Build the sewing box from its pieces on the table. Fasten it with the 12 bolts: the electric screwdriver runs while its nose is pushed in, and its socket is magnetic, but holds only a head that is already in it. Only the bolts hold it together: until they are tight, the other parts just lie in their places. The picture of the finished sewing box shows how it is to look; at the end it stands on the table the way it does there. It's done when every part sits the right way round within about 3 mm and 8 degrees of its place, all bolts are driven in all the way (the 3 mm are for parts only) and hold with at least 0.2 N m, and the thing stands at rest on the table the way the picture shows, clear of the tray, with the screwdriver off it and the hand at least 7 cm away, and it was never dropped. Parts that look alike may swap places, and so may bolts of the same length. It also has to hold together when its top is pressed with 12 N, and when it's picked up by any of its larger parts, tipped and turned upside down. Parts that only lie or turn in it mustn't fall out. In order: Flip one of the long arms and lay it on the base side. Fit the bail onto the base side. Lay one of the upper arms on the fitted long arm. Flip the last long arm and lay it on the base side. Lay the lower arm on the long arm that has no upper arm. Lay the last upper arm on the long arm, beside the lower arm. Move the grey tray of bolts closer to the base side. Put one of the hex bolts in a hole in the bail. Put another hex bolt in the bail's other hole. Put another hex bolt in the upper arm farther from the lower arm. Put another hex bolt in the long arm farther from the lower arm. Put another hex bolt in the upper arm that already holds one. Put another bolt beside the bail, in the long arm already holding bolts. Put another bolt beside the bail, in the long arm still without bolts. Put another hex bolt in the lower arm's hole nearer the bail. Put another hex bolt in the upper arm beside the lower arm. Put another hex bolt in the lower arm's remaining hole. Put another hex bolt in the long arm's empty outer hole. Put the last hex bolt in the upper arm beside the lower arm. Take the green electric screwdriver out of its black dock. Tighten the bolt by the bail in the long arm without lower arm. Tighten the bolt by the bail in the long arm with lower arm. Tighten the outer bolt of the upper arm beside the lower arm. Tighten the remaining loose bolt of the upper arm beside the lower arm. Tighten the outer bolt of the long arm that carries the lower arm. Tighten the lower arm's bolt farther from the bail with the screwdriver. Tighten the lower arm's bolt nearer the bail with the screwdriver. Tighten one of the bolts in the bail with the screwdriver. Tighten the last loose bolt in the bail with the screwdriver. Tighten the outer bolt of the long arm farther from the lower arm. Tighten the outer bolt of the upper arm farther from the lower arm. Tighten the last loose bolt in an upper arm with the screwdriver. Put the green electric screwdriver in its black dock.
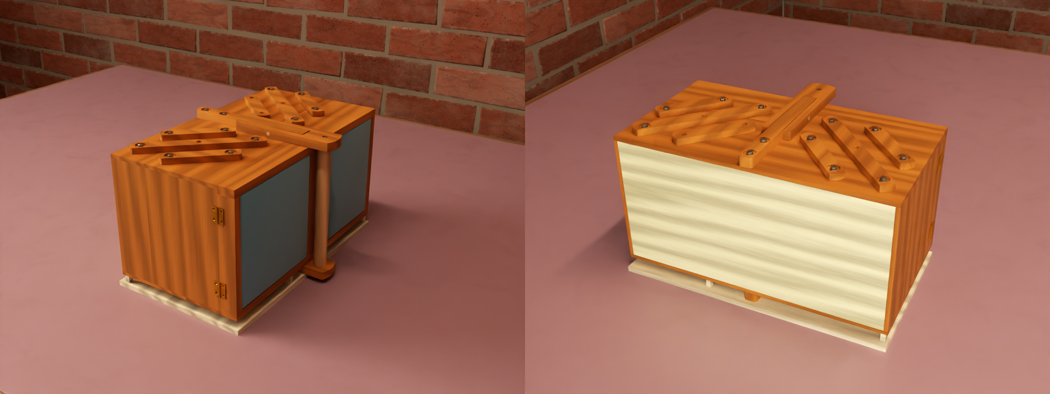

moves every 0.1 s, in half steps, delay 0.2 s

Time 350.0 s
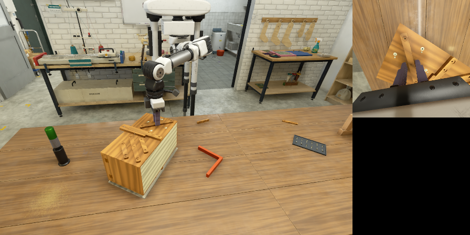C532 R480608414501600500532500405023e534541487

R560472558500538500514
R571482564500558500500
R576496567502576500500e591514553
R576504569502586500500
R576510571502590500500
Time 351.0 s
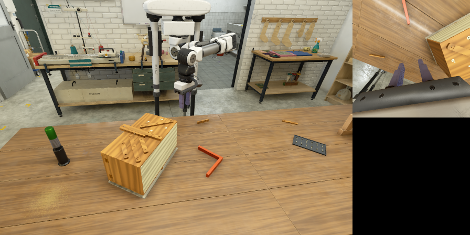C532 R515605446501600499423500436037e575543517

R568546566502592500500
R565552561502592500500
R563558559502592498500e535538572
R560562554502592498500
R555566551500592500500e524534567
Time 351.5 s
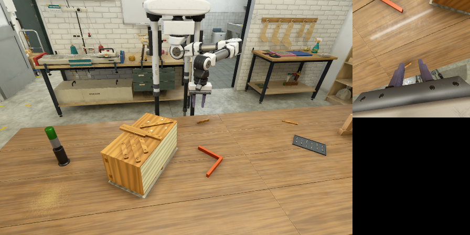C532 R533617464499600499401500516037e589554538

R549574546500590500500
R544578541500582500500
R533578532500566500500e508532538
R525568522500548500500
R516548513500528498500
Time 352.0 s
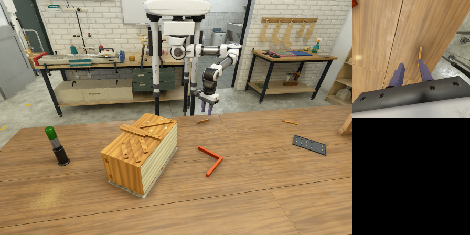C532 R547637476499600500443500582037e593564553

R509528508500512498500
R504514503500504500500
R500504500
hold
hold
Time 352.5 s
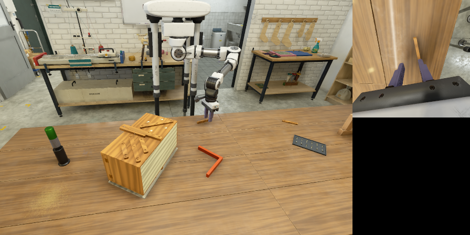C532 R550646479499600500459500591037e594567555

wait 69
R496500501500500500492
R487502506
R478506511
R474510510
R479514507
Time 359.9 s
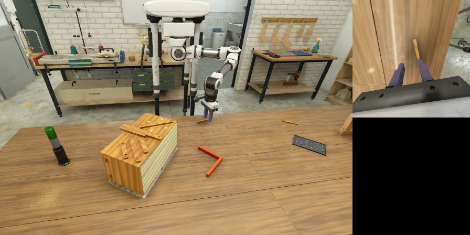C532 R548646479499600500459500591037e594567555

R489518502
R498516498
R504510490
R504504488
R504500488
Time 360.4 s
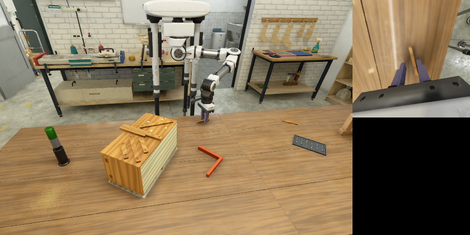C532 R545650480499600500459500591029e593570553

R503498492
hold
R502500498
hold
hold
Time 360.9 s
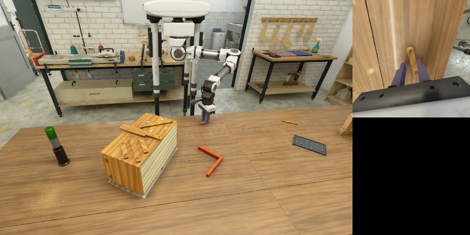C532 R545650478499600500459500591029e593570552

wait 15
R500500502500498500497
R497504504500498500507
R497508506500500500500
R497510508
R497512508
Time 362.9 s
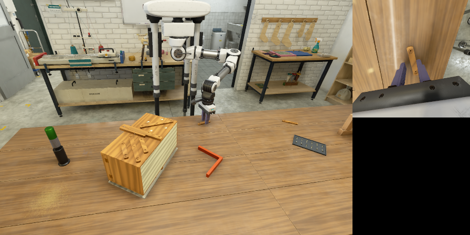C532 R545651479499600500458500591027e593571552

R497512504
R498508502
R498504500
hold
hold
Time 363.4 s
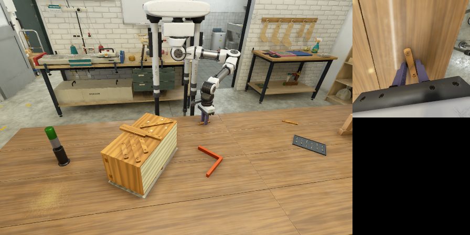C532 R545653480499600500458500591026e593572552

R500500500500500500484
hold
hold
hold
hold
hold
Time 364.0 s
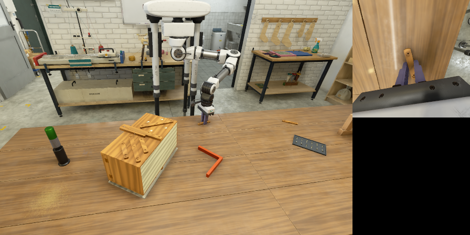C532 R545653480499600500458500591015e593572552

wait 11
R500498500
R500492500
R500482500
R495462493e499474492
R488442484
R480426474
R473416467500502500500
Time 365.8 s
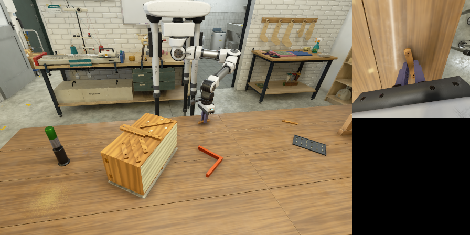C532 R544647479499600500458500591015e593567551

R466416458e486458451
R459420453500502500500
R452426446500502500500
R447432439500504500500
R446438435e462468423
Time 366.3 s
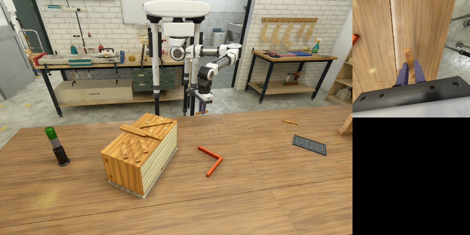C532 R535626468499600500460500592015e589558538

R444444432500502500500
R442452430500502500500
R440456430500504500500e447480425
R439460427
R439464425498504500500
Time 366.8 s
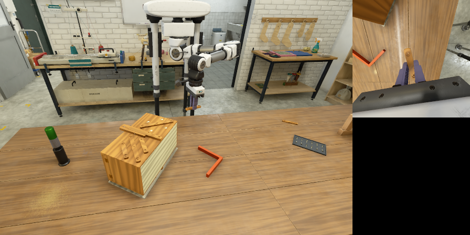C532 R520611450499600501462499593015e577551517

R437470423e432488430
R435476423498502500500
R434484421498502500500
R434492419498504500500e413500437
R436500419
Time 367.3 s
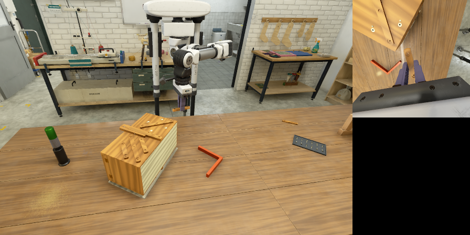C532 R503602430500600500465499594015e557549498

R440506419498502500500
R445518428498502500500
R451528439
R466530458
R480524474
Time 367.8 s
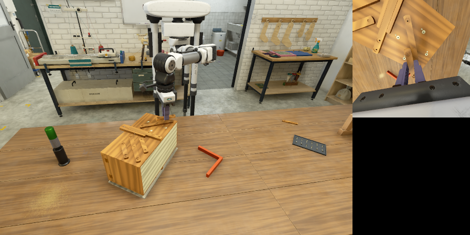C532 R486604410499600501467499595015e533553484

R492514489
hold
hold
hold
hold
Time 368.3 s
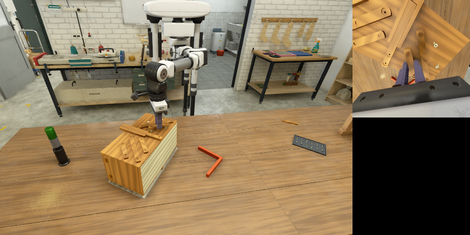C532 R482608405500600500467500594015e528555483

hold
hold
hold
hold
hold
R500500500500502500500
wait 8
R500502500e498494500
R498506500
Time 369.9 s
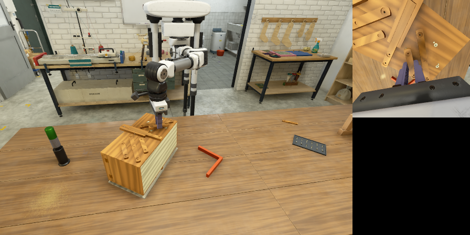C532 R482608405500600500468500595015e528555483

R498508500500498500500
R498510500
R500508500500500502500
R500506500
R500504500
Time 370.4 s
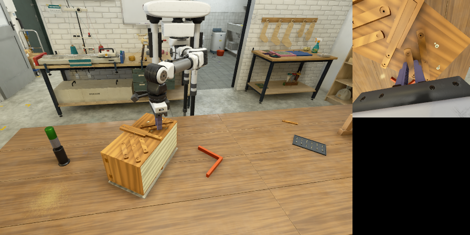C532 R482610405499600500467500595015e528555483

R500506500
R500506500
R500504500500500500515
R500502500500500500507
hold
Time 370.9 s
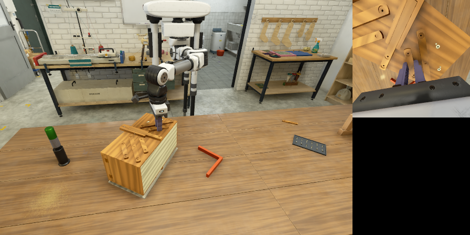C532 R482611405499600499468500595015e529556483

hold
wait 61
R500498500
R500490500
R502480502
R515476510
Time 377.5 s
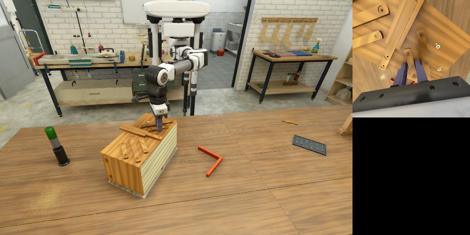C532 R482611405499600499468500595022e528556483

R531478519500498500500
R553478533500494500500e563480524
R570476544500490500500
R581480551500482500500
R583488554502474500514e585484548
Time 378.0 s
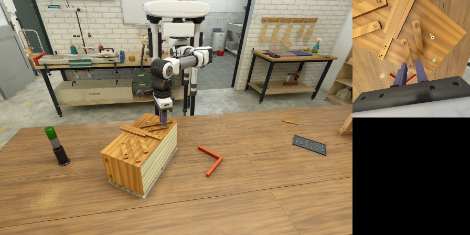C532 R489605409499600499466500594022e536552486

R585496554502464500500
R583498554502456500500
R584502556502452500500e571490562
R584504556502452500500
R588504557500452500500
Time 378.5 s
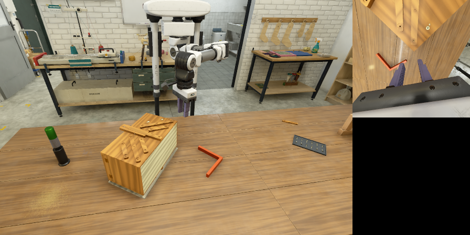C532 R511602423499600499442500581036e559549499

R588506557500452500500e562492571
R588510555502452500500
R586514554502452500500e547496572
R586516556502452500500
R588516559502452500500e540498577
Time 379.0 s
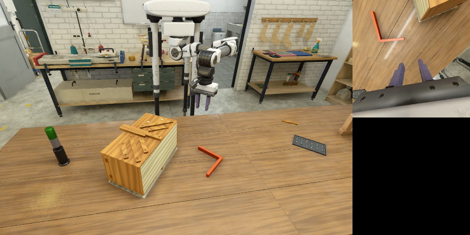C532 R536604439499600499410500543036e579547522

R588514557500452500500
R588516557500450500500
R584518556500452500500e527500573
R582520556502452500500
R582520556502452500500
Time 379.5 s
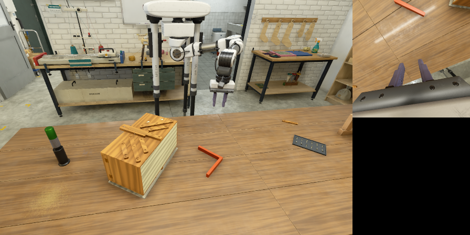C532 R557608453500600499400500503036e587547539

R582524556500452500500e516502567
R582528556500452500500
R581530553500452500500
R579534551500452500500e505510556
R579536551500452500500
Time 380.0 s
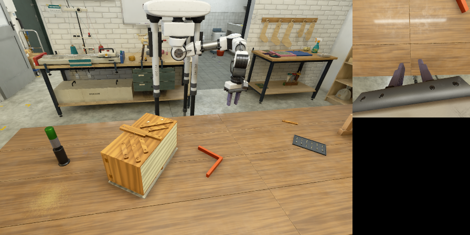C532 R582615470500600499411499455036e593549561

R579538551502452500500
R577544549502452498500
R573550548500454498500e502520537
R570554546500458500500
R564554541500468500500
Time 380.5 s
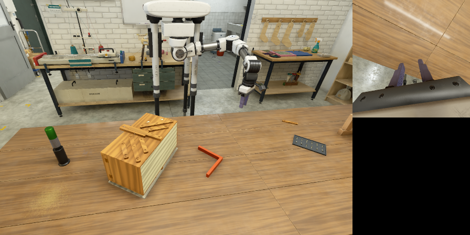C532 R603626483500600500439500421036e594554573

R553552533500478500500e501524518
R537540524500488498500
R520526513500494498500
R509514506
hold
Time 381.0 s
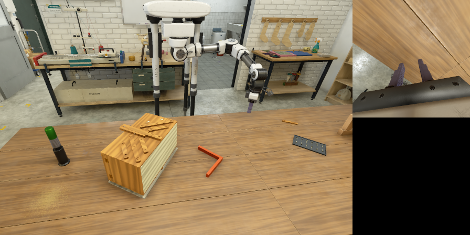C532 R616639492500600500459500409036e594560577

R500500500
hold
hold
hold
B501503500
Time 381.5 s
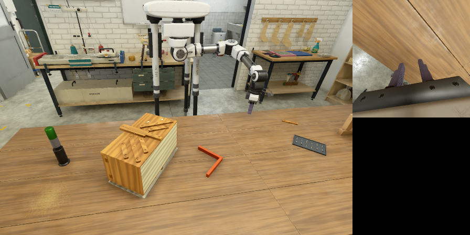C532 R617640493500600500459500409036e594560577

B503509500
B504516500
B506521500
B507526500
B509531499
B510535499
